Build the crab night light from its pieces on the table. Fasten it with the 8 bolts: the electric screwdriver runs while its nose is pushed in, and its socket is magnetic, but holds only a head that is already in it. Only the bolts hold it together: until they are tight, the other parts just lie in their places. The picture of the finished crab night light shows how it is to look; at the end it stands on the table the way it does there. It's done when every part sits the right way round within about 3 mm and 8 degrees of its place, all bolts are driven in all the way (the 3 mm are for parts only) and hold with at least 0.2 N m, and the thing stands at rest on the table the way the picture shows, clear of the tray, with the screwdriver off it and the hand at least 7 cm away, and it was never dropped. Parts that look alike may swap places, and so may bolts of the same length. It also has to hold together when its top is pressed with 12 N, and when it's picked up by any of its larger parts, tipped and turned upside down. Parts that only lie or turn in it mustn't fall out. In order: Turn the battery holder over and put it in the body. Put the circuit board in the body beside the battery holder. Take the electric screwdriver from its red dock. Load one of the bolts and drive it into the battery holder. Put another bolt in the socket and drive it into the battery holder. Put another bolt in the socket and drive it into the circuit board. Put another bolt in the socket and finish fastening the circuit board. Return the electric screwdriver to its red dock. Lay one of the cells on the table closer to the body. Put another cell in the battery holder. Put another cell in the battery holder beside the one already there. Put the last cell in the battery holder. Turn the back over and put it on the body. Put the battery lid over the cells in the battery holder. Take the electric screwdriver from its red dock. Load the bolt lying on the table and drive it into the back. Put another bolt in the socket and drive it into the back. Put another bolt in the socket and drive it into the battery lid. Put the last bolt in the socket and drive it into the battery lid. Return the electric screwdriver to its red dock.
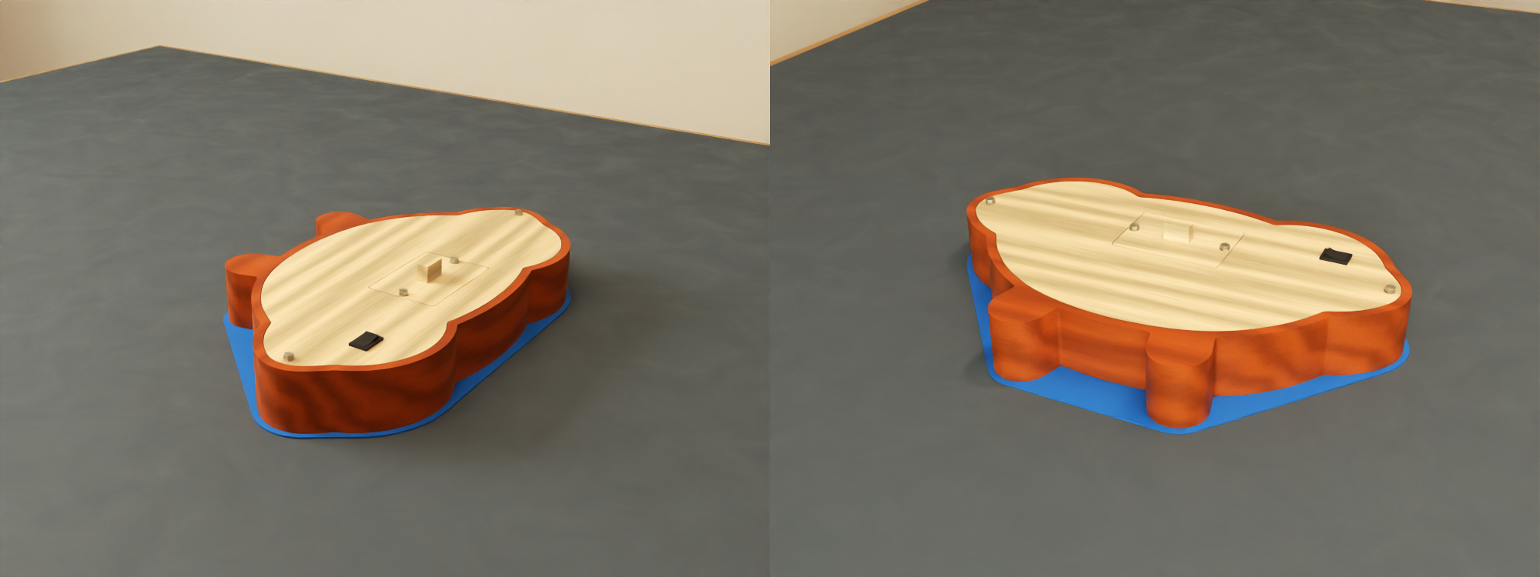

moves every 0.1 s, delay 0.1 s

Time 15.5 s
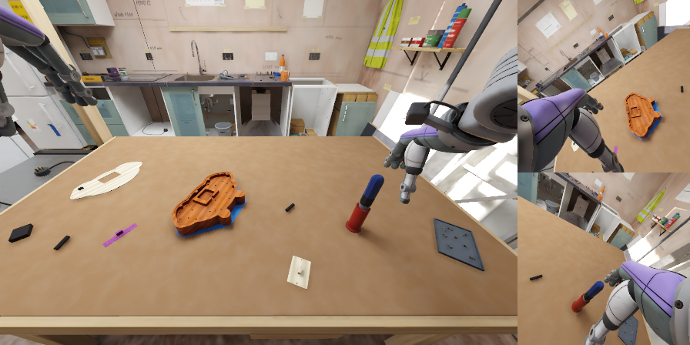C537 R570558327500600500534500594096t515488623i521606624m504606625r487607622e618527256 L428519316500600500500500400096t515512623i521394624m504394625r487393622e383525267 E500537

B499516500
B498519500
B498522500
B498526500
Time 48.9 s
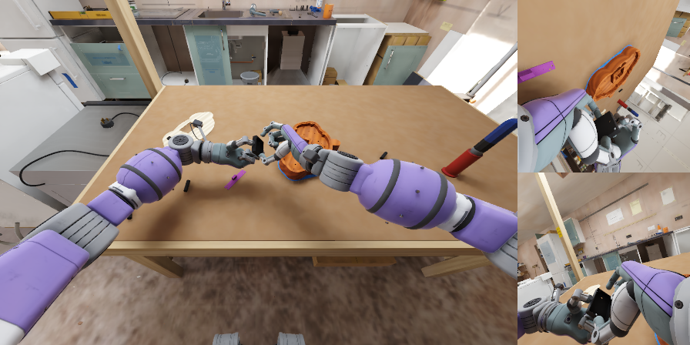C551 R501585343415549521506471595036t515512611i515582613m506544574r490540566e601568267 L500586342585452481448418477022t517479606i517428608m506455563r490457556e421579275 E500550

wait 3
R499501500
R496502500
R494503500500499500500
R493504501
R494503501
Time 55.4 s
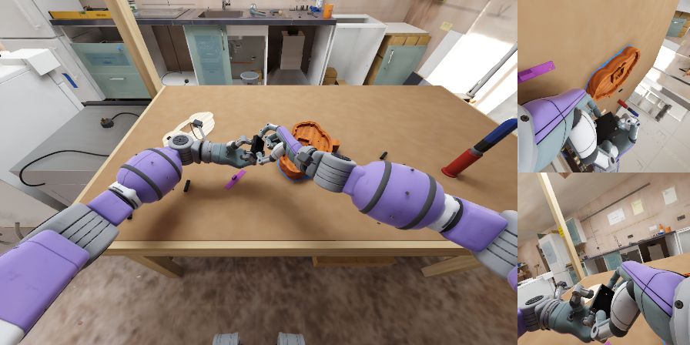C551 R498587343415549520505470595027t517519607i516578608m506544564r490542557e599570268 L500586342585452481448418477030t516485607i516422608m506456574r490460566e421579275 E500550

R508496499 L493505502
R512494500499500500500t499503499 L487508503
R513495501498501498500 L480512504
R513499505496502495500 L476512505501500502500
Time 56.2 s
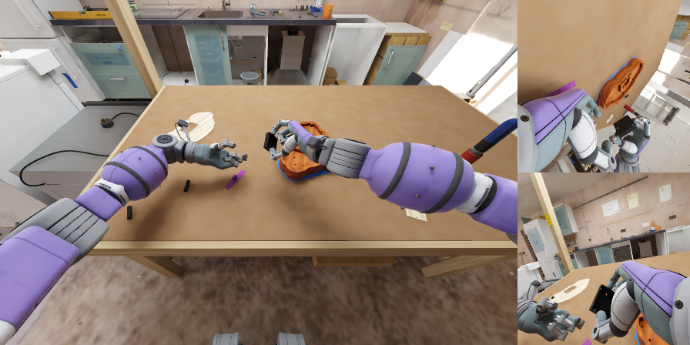C551 R507587347422560520507477597028t516518607i516577608m506544564r490542557e604558271 L487591344588458478453415475030t516485607i516422608m506456574r490460566e418576275 E500550

R519509519491506486500 L481487495509503515500
R517508518491506487500 L482487495509504515500
R517508518491506487500 L482486495509504515500
R517508519491506486500 L481486494509504515500
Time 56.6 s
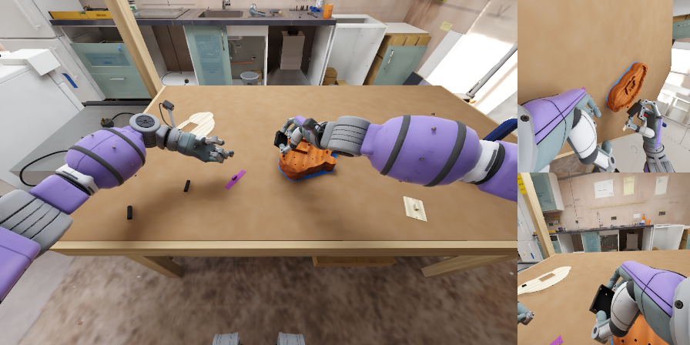C550 R517591357440578518515489598028t516518607i516577608m506544564r490542557e601547276 L477586342593485467473411464030t516485607i516422608m506456574r490460566e406567276 E500550

R517508518491506486500 L482487494509503515500
R517508518491506486500 L482486495510503515500
R518509519491506486500e482485517 L482486494510504515500
R518509519491506486500t500504498 L482486493509504515500
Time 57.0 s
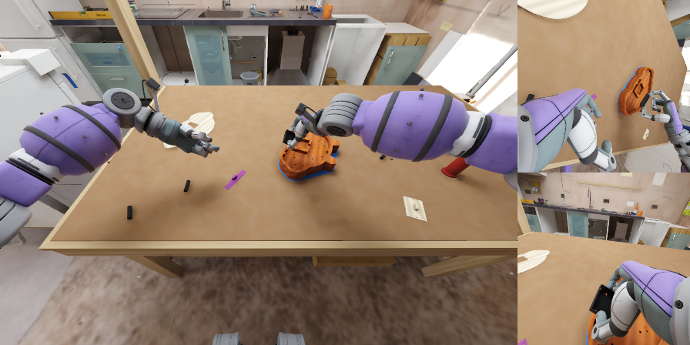C550 R525596364458590510522499598028t516518607i516577608m506544564r490542557e595540283 L469581340592512462491413452030t516485607i516422608m506456574r490460566e398559274 E500550

R518508519491506486500 L482486493509504515500
R518507519492506486500 L483485493509503515500e488478494
R518509519492507486500 L483486493509503515500
R516509519492506487500 L483486493510504515500
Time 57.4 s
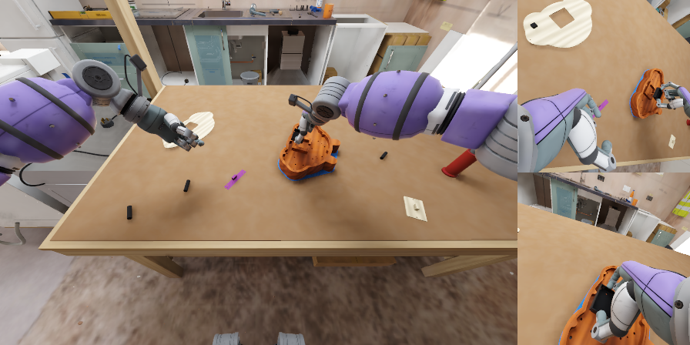C550 R534599372478598501532506595027t516519607i516578608m506544564r490542557e586535290 L461575336584537462508420440030t516485607i516422608m506456574r490460566e392550271 E500550

R514510516492505488500 L483488493509504515500
R512510513494504491500 L483487494509503515500
R507514507497503495500 L484487493509503515500
R503516503 L484487492509504515500
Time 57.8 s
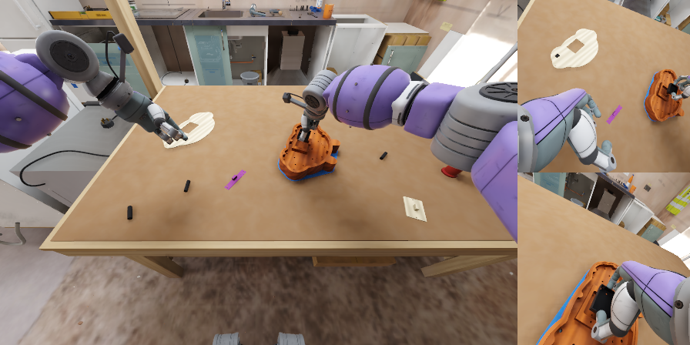C550 R540604378492599491539511591027t516519607i516578608m506544564r490542557e573536296 L453571334571560465521433429030t516485607i516422608m506456574r490460566e388544269 E500550

R501513501501500499500 L484487493509504516500
R500508500 L484488493509504515500
R500505499 L484488493509504515500
L484488492509503515500
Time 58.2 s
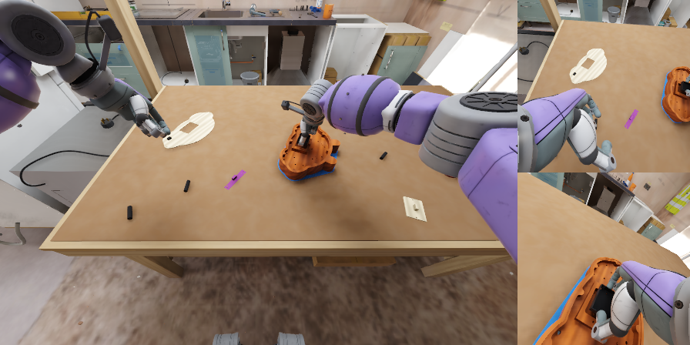C551 R541609379494599491538511592027t516519607i516578608m506544564r490542557e572540297 L446567329554579472532450420030t516485607i516422608m506456574r490460566e387539263 E500550

L484488492509503515500
L484488492509503515500
L484488492509504515500
L484488492509504516500
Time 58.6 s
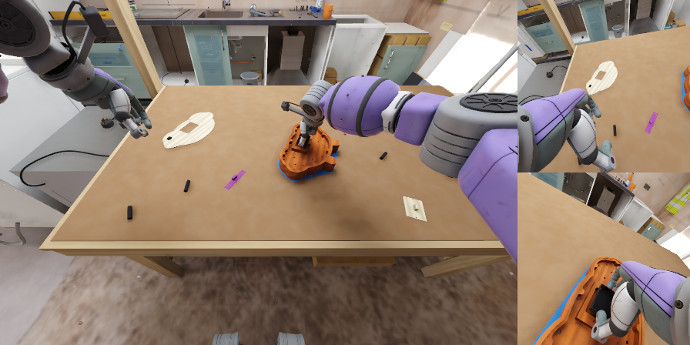C551 R541610379494599491538511592027t516519607i516578608m506544564r490542557e572540297 L438562326533593482537470412030t516485607i516422608m506456574r490460566e384535260 E500550

L484489492509503516500
L485489492509503514500
L486490493508503513500
L489492495506503511500
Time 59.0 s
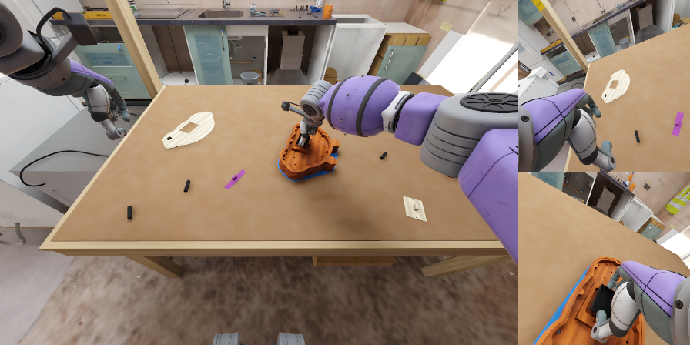C551 R541610378494599491538511592027t516519607i516578608m506544564r490542557e572540297 L431557323511599494538491408030t516485607i516422608m506456574r490460566e382533255 E500550

L492495497505502508500
L495497498503501505500
hold
L500499500500500501500
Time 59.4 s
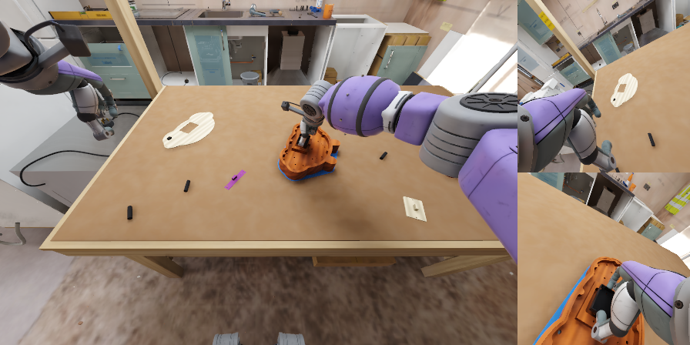C551 R541610379494599491538511592027t516519607i516578608m506544564r490542557e572540297 L427555322500600500536500407030t516485607i516422608m506456574r490460566e381532253 E500550

hold
Rt499503499
hold
hold
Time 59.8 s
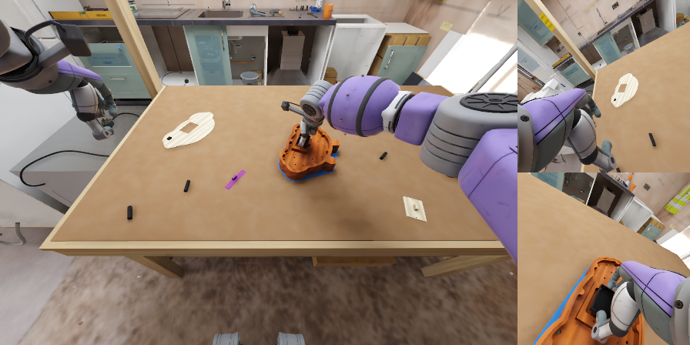C551 R541610379494599491538511592027t516519607i516578608m506544564r490542557e572540297 L427555322499600500536501407030t516485607i516422608m506456574r490460566e381532253 E500550

hold
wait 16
Rt501504499
hold
hold
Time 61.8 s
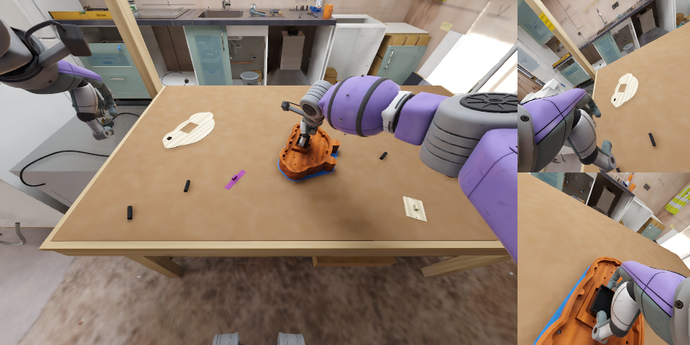C551 R541610379494599491538511592027t515518607i516577608m506544564r490542557e572540297 L427555322499600500536500407030t516485607i516422608m506456574r490460566e381532253 E500550

Rt500504498
R500500500501500504500
R500501500503500508500
R501502500504500510500
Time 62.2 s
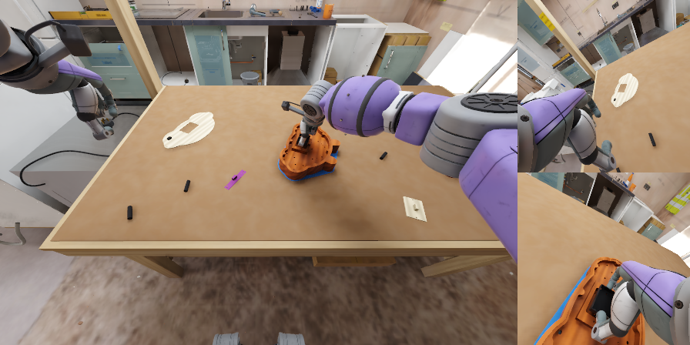C550 R541609378491599492540511591027t516519607i516577608m506544564r490542557e572540296 L426555324499600500534500406030t516485607i516422608m506456574r490460566e379531256 E500550

R501502500504500510500
R501502500503500510500
R501502500503500509500
R500502499502500506500
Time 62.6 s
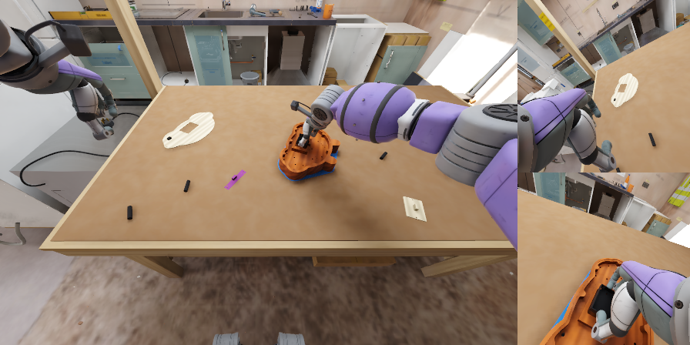C551 R540610379477597497537512592027t516519607i516578608m506544564r490542557e580542294 L427555322499600500536500407030t516485607i516422608m506456574r490460566e381532253 E500550

R500502499
R499502499
R499502500
R500502501
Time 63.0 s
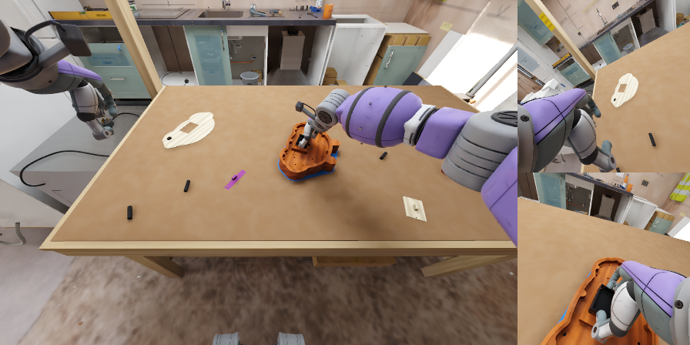C551 R540611379472596499536512593027t516519607i516578608m506544564r490542557e582544293 L427555322499600500536500407030t516485607i516422608m506456574r490460566e381532253 E500550

R501502502
hold
R501501501
R501502500
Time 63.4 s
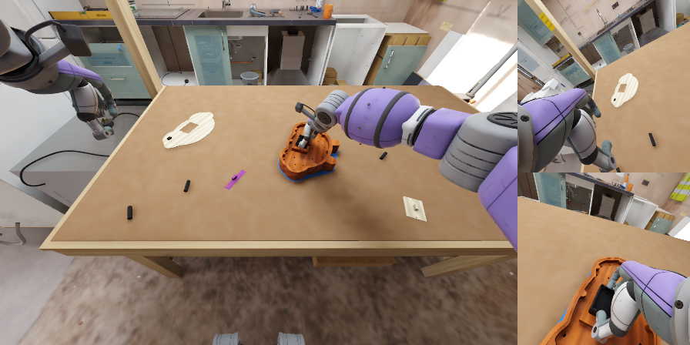C551 R540612379472596498536512593027t516519607i516578608m506544564r490542557e581544293 L427555322499600500536500407030t516485607i516422608m506456574r490460566e381532253 E500550

R502502499500500499500
R502502499499500497500e498496502
R501501499499500496500 Le499497498
R500500500498500496500
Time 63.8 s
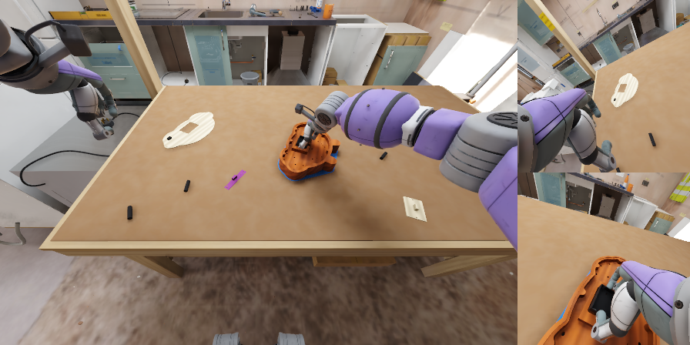C550 R541612378474597498538512592027t517519607i516578608m506544564r490542557e580543292 L426555324499600500534500406030t516485607i516422608m506456574r490460566e379531256 E500550

R500501500498501495500 L500500500
R500502500497500494500
R501500501497500495500
R500501502498500495500
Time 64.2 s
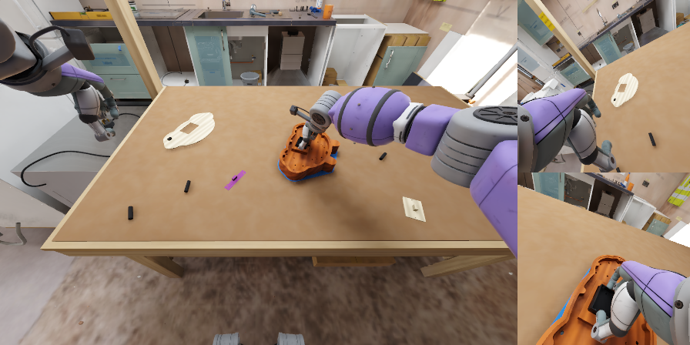C550 R541611380481598495538512592027t517519607i516578608m506544564r490542557e577540296 L427553324499600500535500406030t516485607i516422608m506456574r490460566e381529255 E500550

R500501502498500494500
R500501501498500495500
R500501501498500496500i501495500
R500501501499500497500
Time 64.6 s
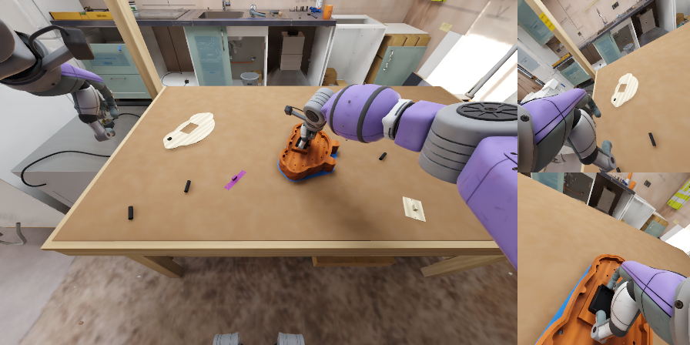C550 R541611380489599492539512591027t517518607i516577607m506544564r490542557e573540298 L427553324499600500535500406030t516485607i516422608m506456574r490460566e381529255 E500550

R499502500
Rt498504498
hold
hold
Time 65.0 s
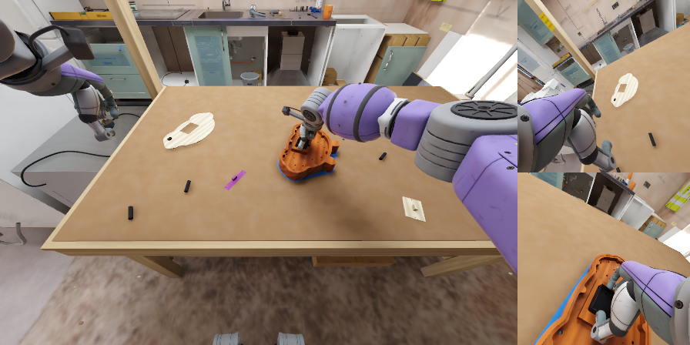C550 R541611380491599492539511591028t517518607i516577608m506544564r490542557e572539298 L427553324499600500535500406030t516485607i516422608m506456574r490460566e381529255 E500550

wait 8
Rt499503499i501496500
Rt500501500i500499500
R500501500t500499500i500501500
Rt500499500
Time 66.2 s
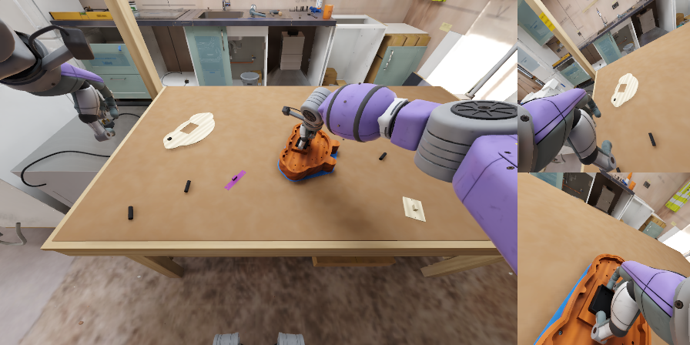C549 R541608384491599492541511591028t516518607i516577607m506544564r490542557e571536301 L426550330499600500534500406030t516485607i516422608m506456574r490460566e379526261 E500550

R499500500t499498500i499503502
Rt499497502i499504504
Ri499504505
Ri499504504
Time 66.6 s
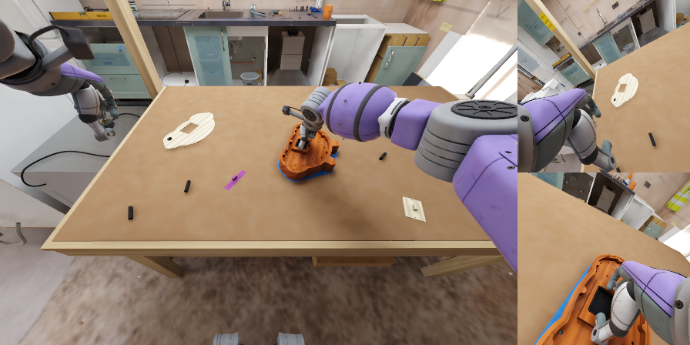C550 R541611380491599492539511591031t516515608i516578609m506544564r490542557e572539298 L427553324499600500535500406030t516485607i516422608m506456574r490460566e381529255 E500550

hold
R500502500i500505503
Ri500506503
R500501500
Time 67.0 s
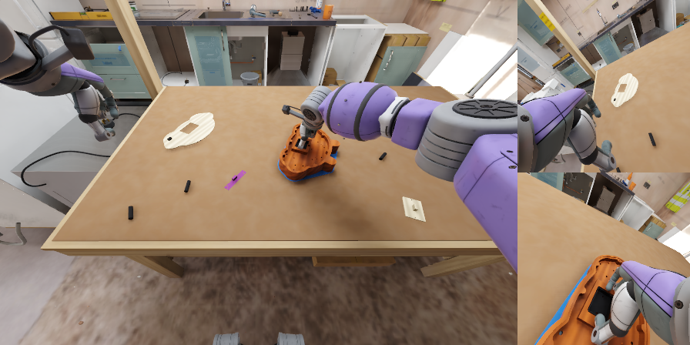C550 R541610380491599492539511591032t515514609i515578611m506544564r490542557e572539298 L427553324499600500535500406030t516485607i516422608m506456574r490460566e381529255 E500550

R500500500i499507502
R500497500
R500494500t500497504i499509505m500500502r500500501
R500491500t500493511i500512512m500499505r500499505
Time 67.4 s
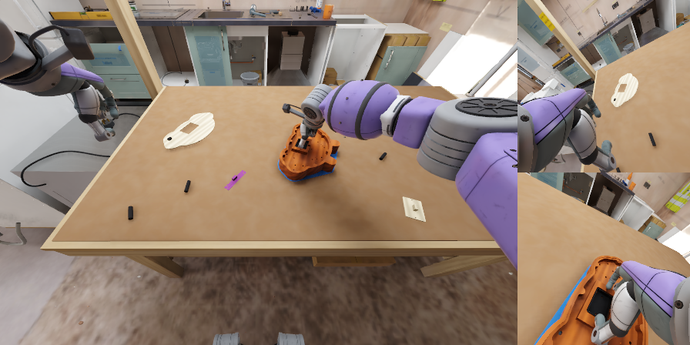C550 R541609380491599491539511591035t515514609i515585614m506544564r490542557e572538298 L427553324499600500535500406030t516485607i516422608m506456574r490460566e381529255 E500550

R500488500i500501505m500500506r500499505
R500488500t500494508i501499506m500500506r500499506
R500490500t499491506i500502502m500500505r500499504
R500494500t501487504i500509504
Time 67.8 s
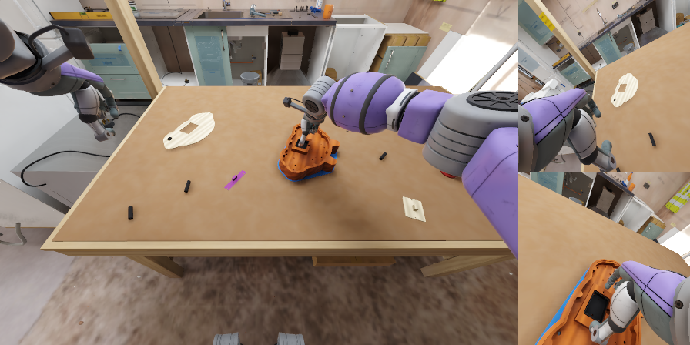C550 R541604380491599491539511591046t515506621i515590623m506544571r490541564e573536298 L427553324499600500535500406030t516485607i516422608m506456574r490460566e381529255 E500550

Rt499485501i500514499m500500502
Rt502489499r500500501
Rt500493499
hold
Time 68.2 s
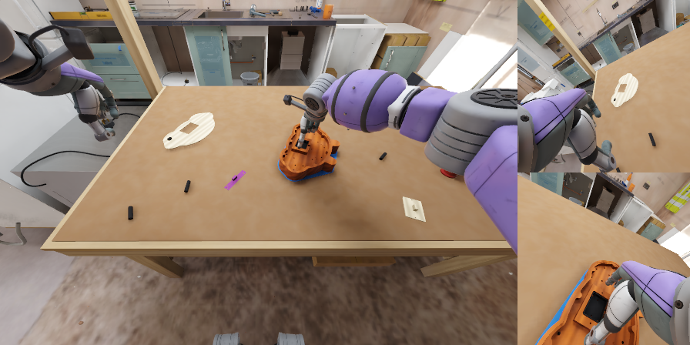C549 R541600384491599491540512591068t516490623i515601625m506543574r490540566e572533301 L426550330499600500534500406030t516485607i516422608m506456574r490460566e379526261 E500550

Rt499499500
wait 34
R499499497499500500500
R497496492497500500500
R494494486495500501500
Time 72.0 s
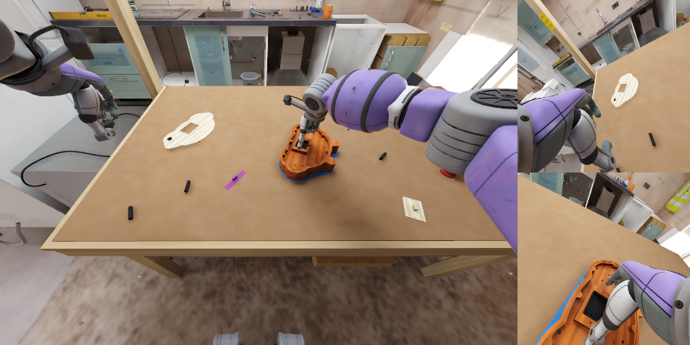C549 R541600383491599491540512591069t515488623i515601625m506543574r490540566e573532301 L426550330499600500534500406030t516485607i516422608m506456574r490460566e379526261 E500550

R491492481492499501500
R491492480492499501500
R493495482493500501500
R496501487494500500500e501496500
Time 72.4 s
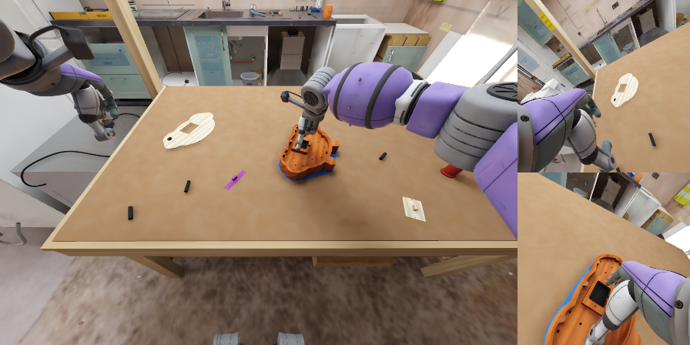C549 R538597376490598482539521589069t515488623i515601625m506543574r490540566e575530300 L426550330499600500534500406030t516485607i516422608m506456574r490460566e379526261 E500550

R499507494
R502511499
R504513502
R506513504
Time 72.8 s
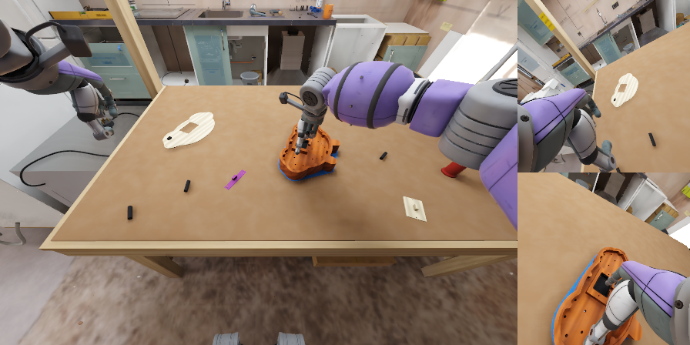C550 R536603367490597476539526588069t515488623i515601625m506543574r490540566e575535295 L426555324499600500534500406030t516485607i516422608m506456574r490460566e379531255 E500550

R508509505
R508505505
R506502504
hold
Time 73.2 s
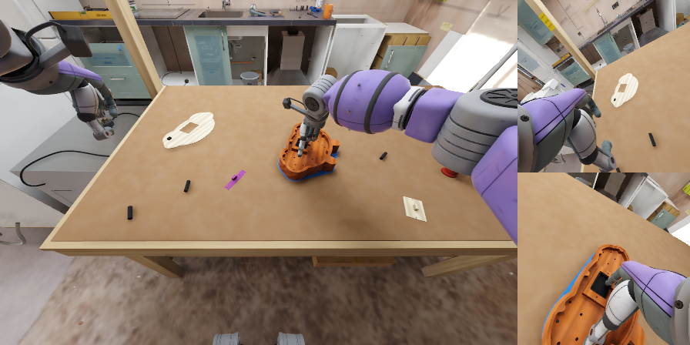C550 R540608369490597476539526588069t515488623i515601625m506543574r490540566e574538295 L426555324499600500534500406030t516485607i516422608m506456574r490460566e379531255 E500550

R499500500
R495500497i500505498
R490500494
R486500491
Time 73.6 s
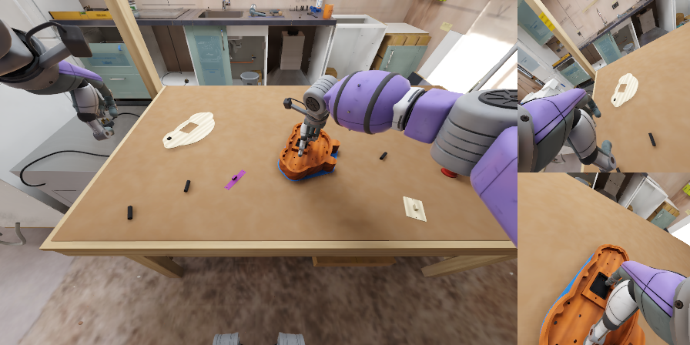C551 R540609369490597476538526589069t515488623i515601625m506543574r490540566e576538296 L427555322499600500536500407030t516485607i516422608m506456574r490460566e381531253 E500550

R484500490i500504499
R486500491
R488500493e497496501
R491500495
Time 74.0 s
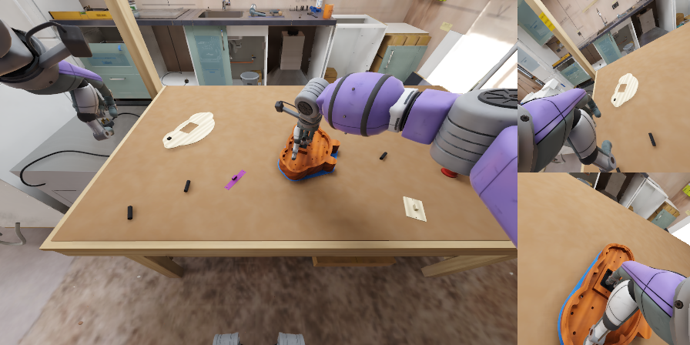C550 R533608365490597477539525588071t515488623i515604624m506543574r490540566e574538295 L426555324499600500534500406030t516485607i516422608m506456574r490460566e379531255 E500550

R495500497
hold
R501500500
R504499502
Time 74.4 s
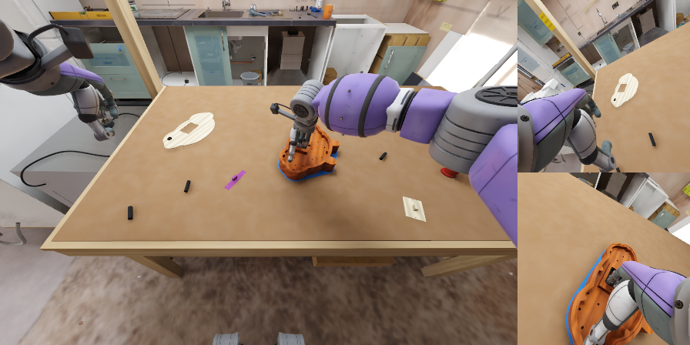C550 R531606365490597476538525589072t515488623i515606624m506543574r490540566e575535298 L427553324499600500535500406030t516485607i516422608m506456574r490460566e381529255 E500550

R506497504
R507494505
R506490504
R504488503
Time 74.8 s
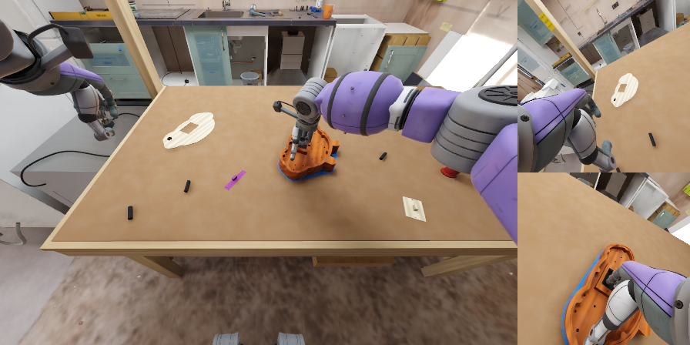C549 R533602369490597476539526588072t515488623i515606624m506543574r490540566e574531300 L426550329499600500534500406030t516485607i516422608m506456574r490460566e379526261 E500550

R503488502
R502491502
hold
hold
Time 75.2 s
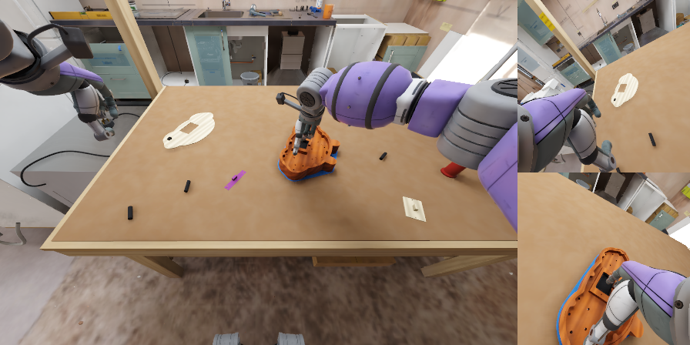C550 R535600367490597476538526589072t515488623i515606624m506543574r490540566e576532297 L427553324499600500535500406030t516485607i516422608m506456574r490460566e381529255 E500550

hold
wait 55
R500499500
R500494500
R500488500
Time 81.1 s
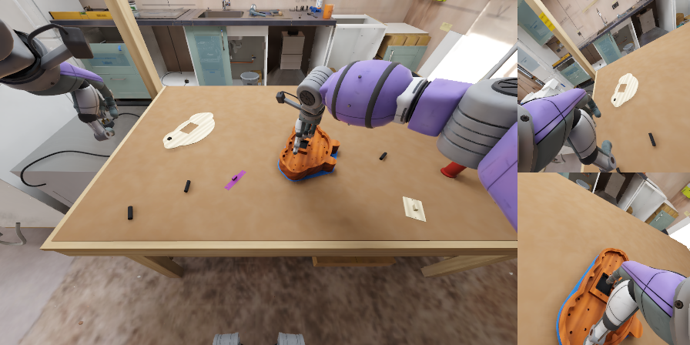C549 R535597371490597476539526588072t515488623i515606624m506543574r490540566e575529300 L426550329499600500534500406030t516485607i516422608m506456574r490460566e379526261 E500550

R500485499
R500487499
R500492500
R500497500
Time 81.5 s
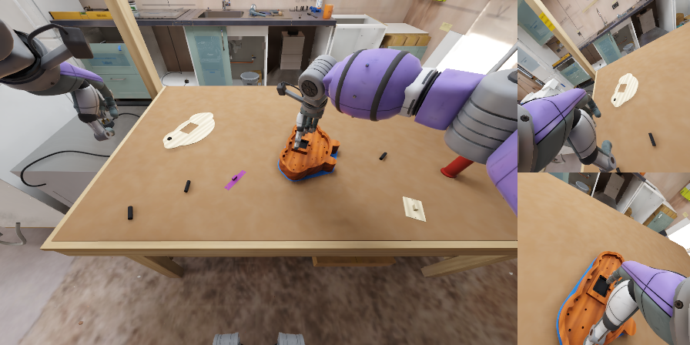C549 R535591371490597477539526588072t515488623i515606624m506543574r490540566e575527300 L426550329499600500534500406030t516485607i516422608m506456574r490460566e379526261 E500550

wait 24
R499500500500499500500t500504501i500496501
R497500499501496500500t500510501i500490501
R495500497502492500500t500512501i500488501
R493501496504488500500t500513500i500486500e508498497
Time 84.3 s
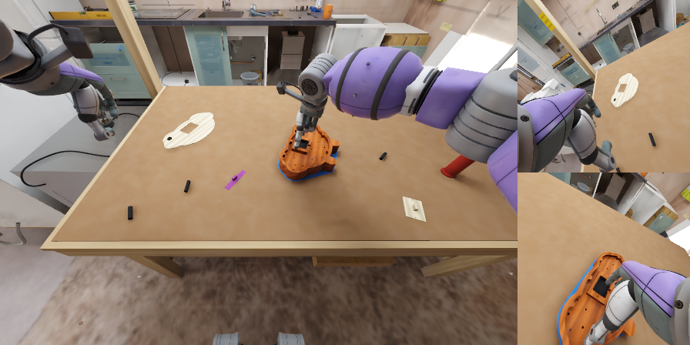C549 R534591371490597476538525589068t515490624i515603624m506543574r490540566e576526300 L426550329499600500534500406030t516485607i516422608m506456574r490460566e379526261 E500550

R490502495505486500500t500512500i500487500
R489502494505484500500t500512500i500486500
R488502494505484501500t500514500i500487500
R488502495506483501500t500512500i500487500
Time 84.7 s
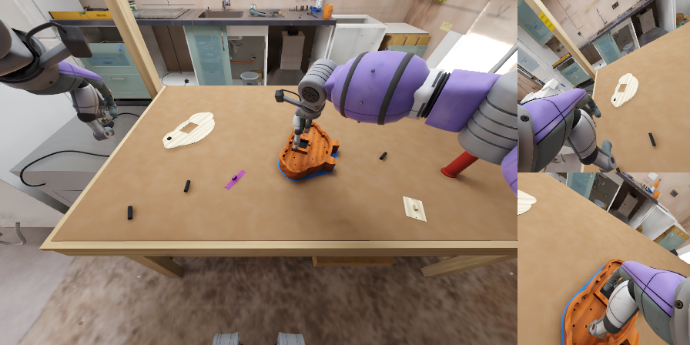C551 R530597364496598482516519597041t515508624i515583625m506543574r490540566e580532294 L427555322499600500536500407030t516485607i516422608m506456574r490460566e381531253 E500550

R488502495506483500500t500510500i500488500
R488502495506483500500t500509500i500496500
R488502495505483500500t500507500i500496500e505500497
R489502496505484500500t500503499i500494499
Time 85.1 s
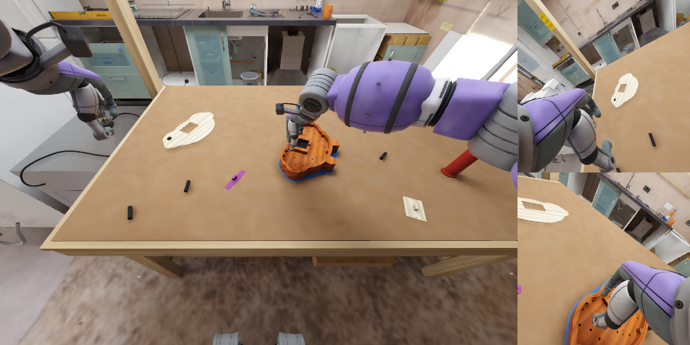C551 R525598362499599490491510599020t515521625i515570625m506543574r490540566e584533293 L427555322499600500536500407030t516485607i516422608m506456574r490460566e381531253 E500550

R489502496506484500500t501512497i502483496m500500497r500500497
R489504494505483501500t502522493i504475492
R490502494505483501500t502522493i504479492m500500497r500500497
R489502494506484500500t499492503i498513504m500500502r500500502
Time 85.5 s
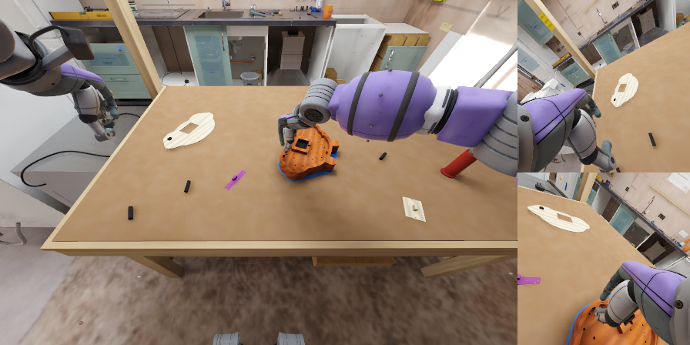C550 R521596362501600497470503595007t516530623i516559623m506543572r490540565e586532293 L427553324499600500535500406030t516485607i516422608m506456574r490460566e381529255 E500550

R489502494506484500500i497518505m500500503e503500498
R489502494505483500500
R489502495505483500500i498506501
R489503495506483500500
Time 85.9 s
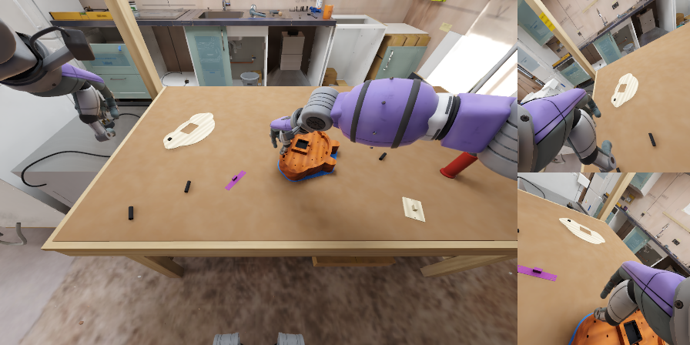C550 R516597359500600506444495583012t515528625i516566625m506543574r490540566e588533292 L427553324499600500535500406030t516485607i516422608m506456574r490460566e381529255 E500550

R489502495506484501500
R489502495505483501500
R489502495505483500500
R489502495506483500500e498498502
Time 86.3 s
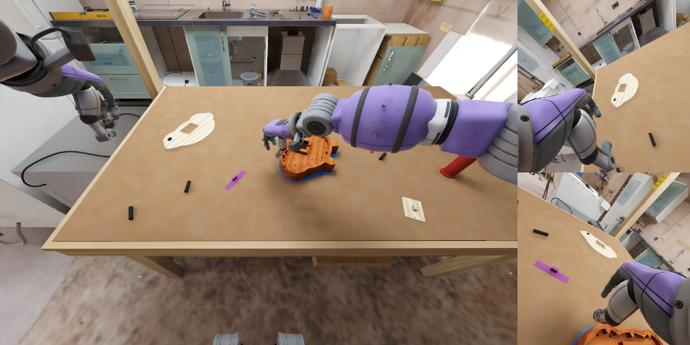C549 R510595361497599515426488566015t515526625i515568625m506543574r490540566e587531294 L426550330499600500534500406030t516485607i516422608m506456574r490460566e379526261 E500550

R489503495506484500500
R490502495506484500500
R490502495505483500500
R489502495505483500500
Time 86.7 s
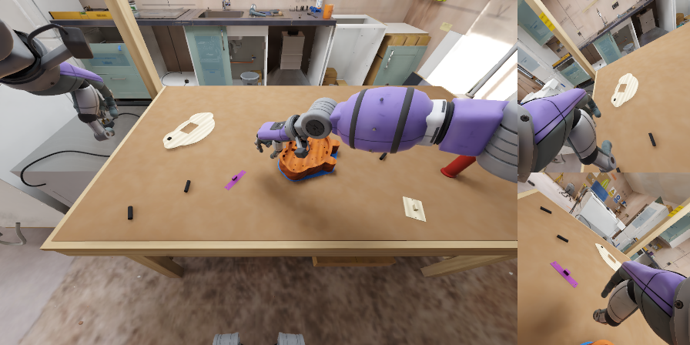C550 R506599355493597521413484546015t515526625i515568625m506543574r490540566e587533292 L427553324499600500535500406030t516485607i516422608m506456574r490460566e381529255 E500550

R489502495506483500500
R489502494506483500500
R490502494506483500500
R490503495506483500500
